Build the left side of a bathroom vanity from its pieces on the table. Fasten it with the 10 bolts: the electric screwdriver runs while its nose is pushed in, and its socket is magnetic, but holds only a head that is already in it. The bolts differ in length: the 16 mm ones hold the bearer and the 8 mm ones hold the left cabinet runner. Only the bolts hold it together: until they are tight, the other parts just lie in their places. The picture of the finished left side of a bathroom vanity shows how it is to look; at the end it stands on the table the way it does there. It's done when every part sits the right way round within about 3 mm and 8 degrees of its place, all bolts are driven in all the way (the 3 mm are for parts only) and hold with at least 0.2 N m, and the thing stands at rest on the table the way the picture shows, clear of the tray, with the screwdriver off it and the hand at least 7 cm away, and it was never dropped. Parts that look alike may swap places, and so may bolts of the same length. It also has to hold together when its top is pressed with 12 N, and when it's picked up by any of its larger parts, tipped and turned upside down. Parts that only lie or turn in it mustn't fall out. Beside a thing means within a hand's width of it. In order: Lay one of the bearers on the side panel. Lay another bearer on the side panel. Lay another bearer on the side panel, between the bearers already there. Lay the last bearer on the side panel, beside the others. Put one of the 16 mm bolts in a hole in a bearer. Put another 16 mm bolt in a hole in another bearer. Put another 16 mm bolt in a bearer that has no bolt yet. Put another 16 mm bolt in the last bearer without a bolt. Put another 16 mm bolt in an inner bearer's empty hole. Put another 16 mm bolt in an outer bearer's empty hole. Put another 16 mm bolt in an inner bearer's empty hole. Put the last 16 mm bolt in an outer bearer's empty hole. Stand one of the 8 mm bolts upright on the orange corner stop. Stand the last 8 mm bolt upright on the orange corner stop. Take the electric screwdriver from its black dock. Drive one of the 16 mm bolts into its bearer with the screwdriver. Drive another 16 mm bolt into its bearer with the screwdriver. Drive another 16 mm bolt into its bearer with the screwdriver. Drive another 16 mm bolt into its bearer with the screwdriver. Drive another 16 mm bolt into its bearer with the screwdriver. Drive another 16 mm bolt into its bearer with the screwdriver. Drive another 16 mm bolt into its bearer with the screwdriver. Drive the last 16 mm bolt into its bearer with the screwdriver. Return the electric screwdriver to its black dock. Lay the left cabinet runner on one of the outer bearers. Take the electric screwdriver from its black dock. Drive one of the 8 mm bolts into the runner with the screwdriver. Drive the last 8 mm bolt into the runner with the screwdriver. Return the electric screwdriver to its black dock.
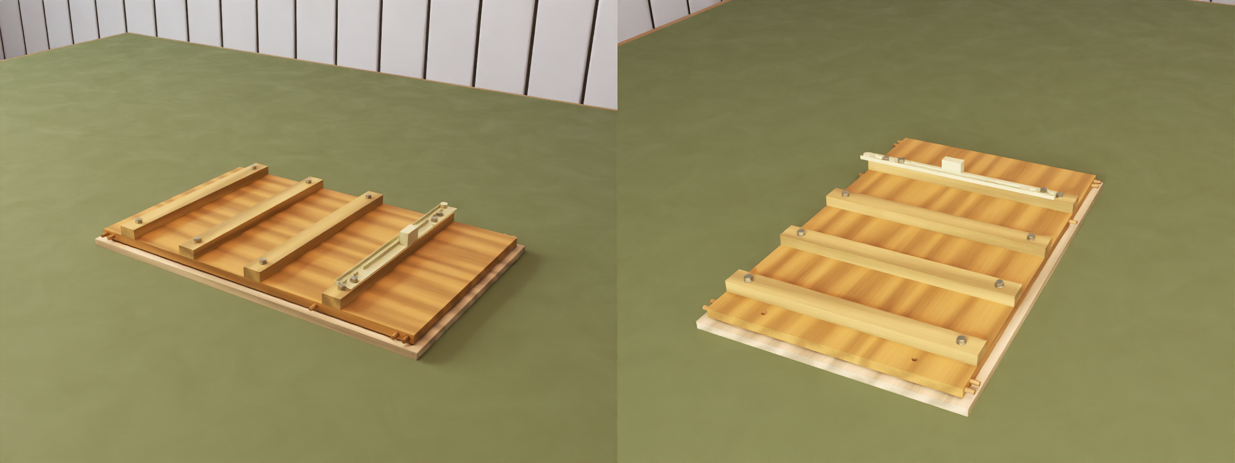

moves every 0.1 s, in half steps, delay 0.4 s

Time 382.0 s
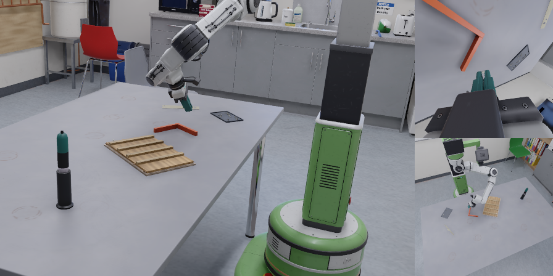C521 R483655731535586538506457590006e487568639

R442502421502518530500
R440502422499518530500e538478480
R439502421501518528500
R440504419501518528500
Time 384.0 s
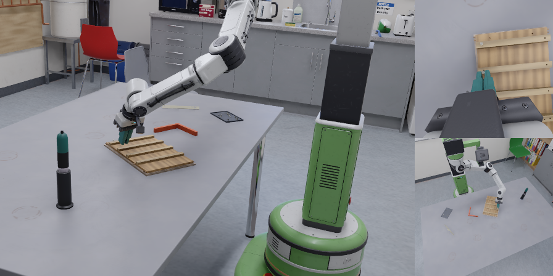C521 R428670661475590535575496566006e515576632

hold
hold
hold
hold
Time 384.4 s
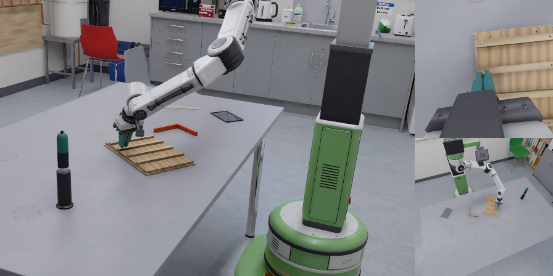C521 R428671661475590534575496566006e514577632

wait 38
R500500500
R500504500
R503506500
R501504502
R500502500
hold
hold
R500502500
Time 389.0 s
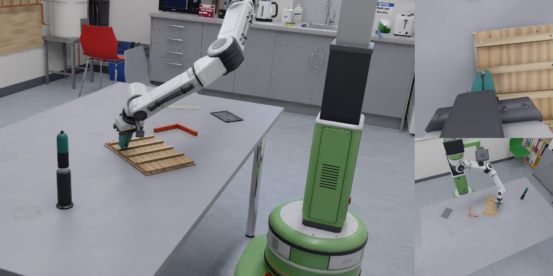C521 R428672661475590534575496566006e514578632

R502502499
hold
R502502499
R501502502
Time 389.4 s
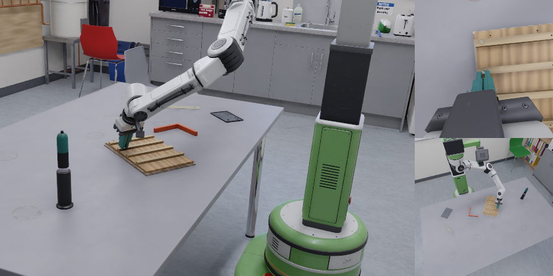C521 R428673661475590534575496566006e514578633

hold
R500502503
hold
R501502502
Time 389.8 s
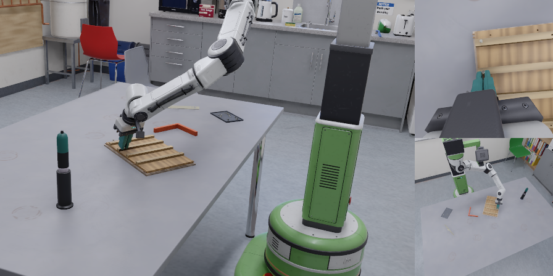C521 R428673661474590534575496566006e514578633

hold
hold
hold
hold
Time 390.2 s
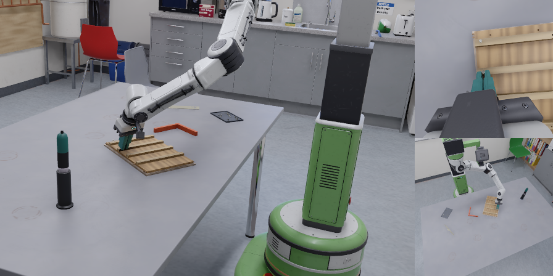C521 R428673662474590534575496566006e514579633

hold
hold
hold
hold
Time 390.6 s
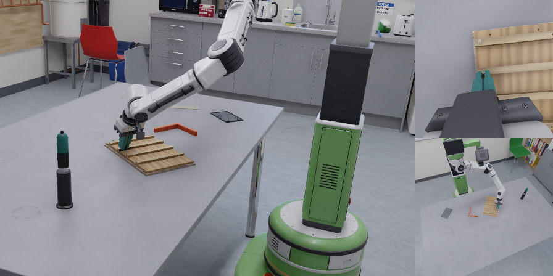C521 R428674662474590534575496566006e514579633

hold
hold
hold
hold
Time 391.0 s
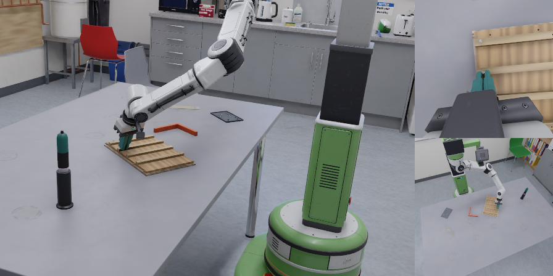C521 R428674662474590534575496566006e514579633

hold
hold
hold
hold
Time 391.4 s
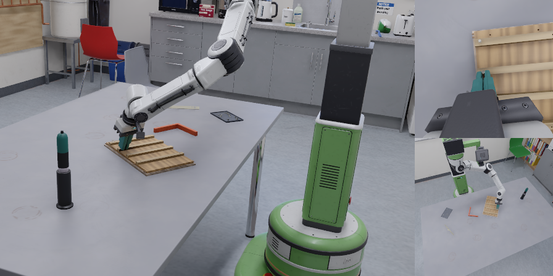C521 R428674662474590534575496566006e514579633

hold
hold
hold
hold
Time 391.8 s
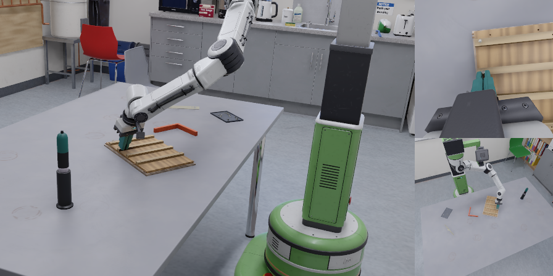C521 R428674662474590534575496566006e514579633

hold
hold
hold
hold
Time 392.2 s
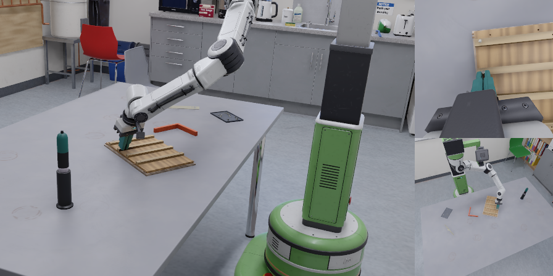C521 R428674662474590534575496566006e514579633

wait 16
R501500502500500500508
hold
hold
hold
hold
hold
hold
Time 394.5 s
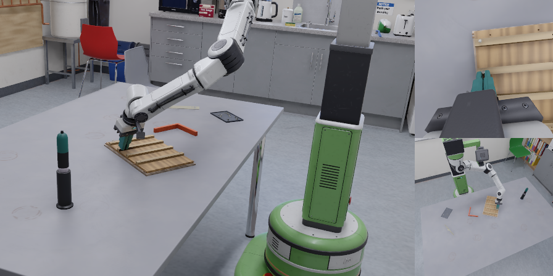C521 R428674662474590534575497566006e514579633

hold
hold
hold
hold
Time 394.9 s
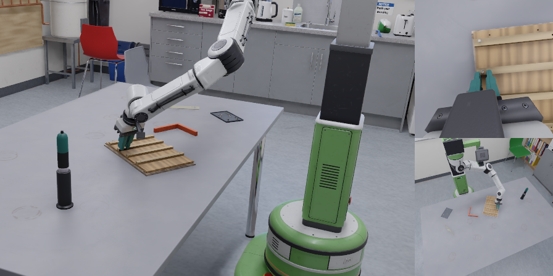C521 R429674662474590534575496566014e514579633

hold
hold
hold
hold
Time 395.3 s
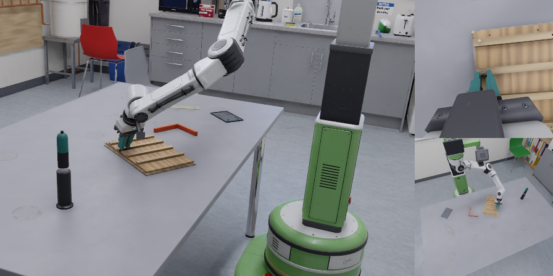C521 R429674662474590534575496566014e514579633

hold
hold
hold
hold
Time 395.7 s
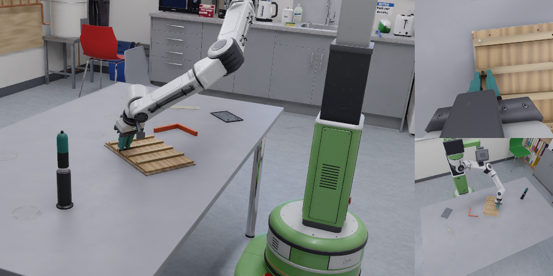C521 R429674662474590534575496566014e514579633

hold
hold
hold
hold
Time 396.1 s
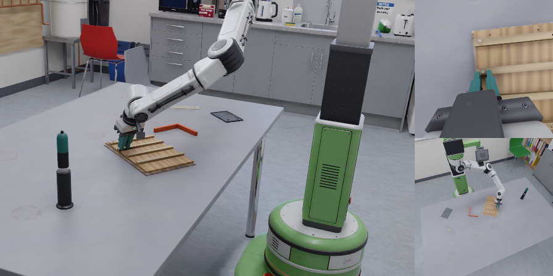C521 R429674662474590534575496566014e514579633

hold
hold
hold
hold
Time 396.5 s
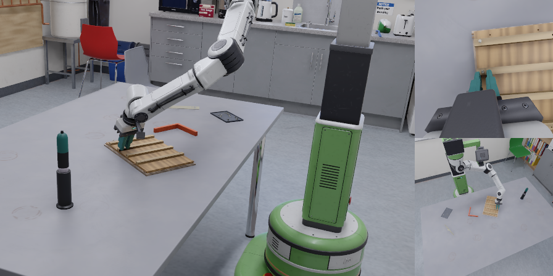C521 R429674662474590534575496566014e514579633

hold
hold
hold
hold
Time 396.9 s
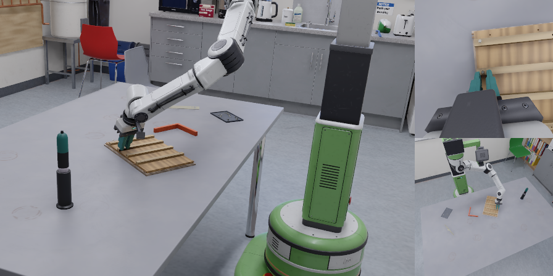C521 R429674662474590534575496566014e514579633

hold
hold
hold
hold
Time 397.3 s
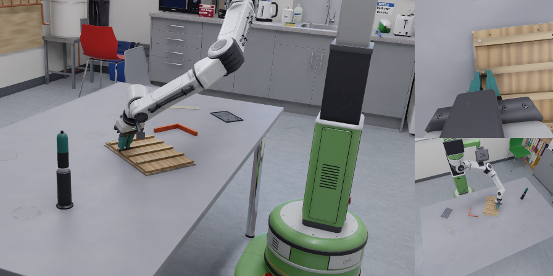C521 R429674662474590534575496566014e514579633

hold
hold
hold
hold
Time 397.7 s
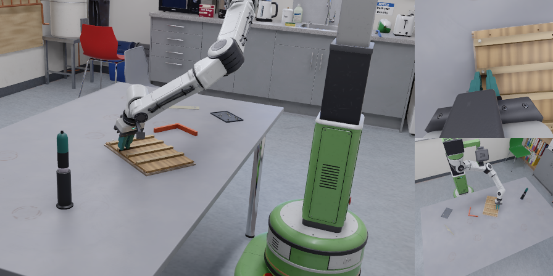C521 R429674662474590534575496566014e514579633

hold
hold
hold
hold
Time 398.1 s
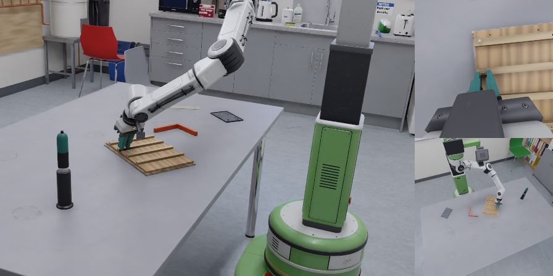C521 R429674662474590534575496566014e514579633

hold
hold
hold
hold
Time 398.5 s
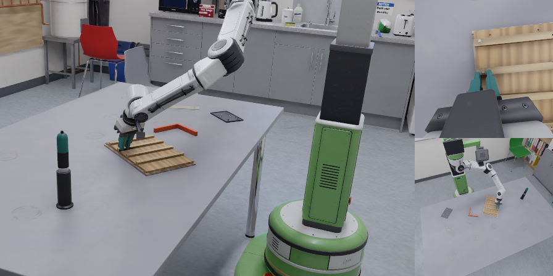C521 R429674662474590534575496566014e514579633

hold
hold
hold
hold
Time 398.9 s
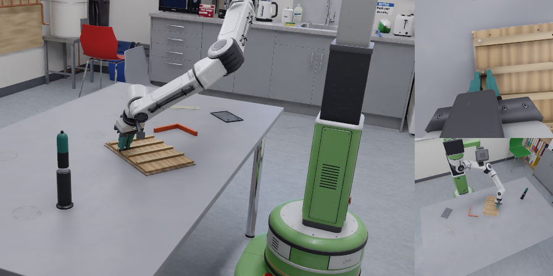C521 R429674662474590534575496566014e514579633

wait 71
R500494500
R500488500
R500478500
R500468503
R502454511497500500500e498458483
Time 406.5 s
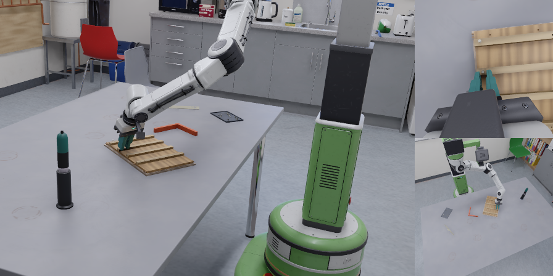C521 R429673662474590534575496566014e514578633

R505444524496500498500
R509450547490502495500
R516468571485504492500
R517482586482504492500e426438501
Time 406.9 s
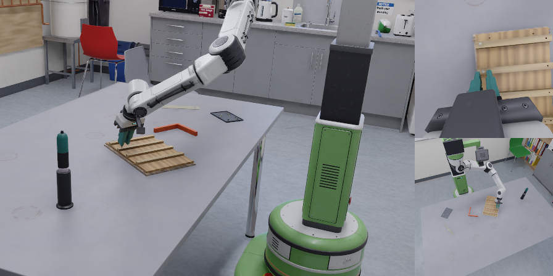C521 R429667663474591533575497566014e515573630

R515488593481504490500
R513488597481504490500
R513492597481502490500
R513492597482502489500
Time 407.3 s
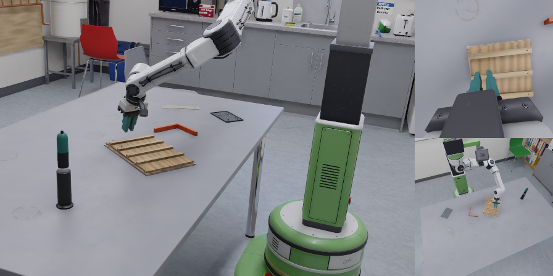C521 R432659676479595525576500565014e506560628

R516492598482502489500e403498556
R519492598481504490500
R522492598481504490500
R524492598480504489500
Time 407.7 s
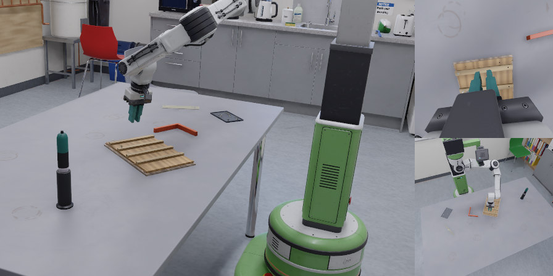C521 R435657700488599510578503562014e486555635

R529494597480504489500e414516596
R534496597480504489500
R540496595481502487500
R548496591481502487500e438522612
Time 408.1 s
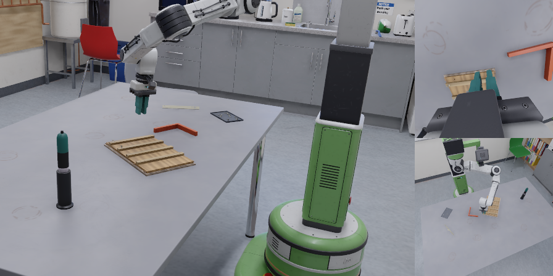C521 R440656721495600496580506559014e466557651

R554496586480504489500
R559496584478506487500
R561498579480504486500
R566498575480504486500e481528615
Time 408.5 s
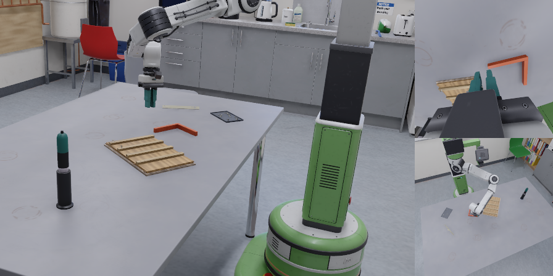C521 R448655738503599483582507557014e451562674

R570496572480504486500
R576496569480504486500
R581498565481504487500
R584502560481504487500e517532605
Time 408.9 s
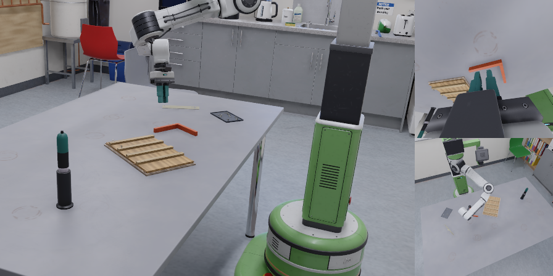C521 R461654755511594468585508553014e444568699

R584506554481502487500
R586510550481502487500
R589512547481502487500
R591510543483504486500
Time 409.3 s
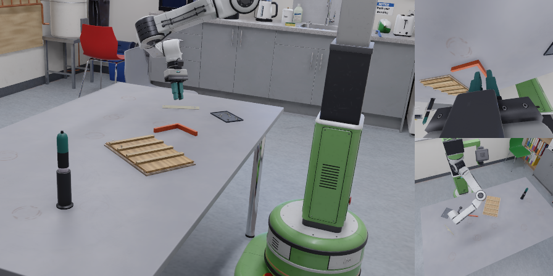C521 R478654769519586454587507549014e446575722

R589506544484502488500e548530583
R591508543484502488500
R593510543483502486500
R595512542483502486500
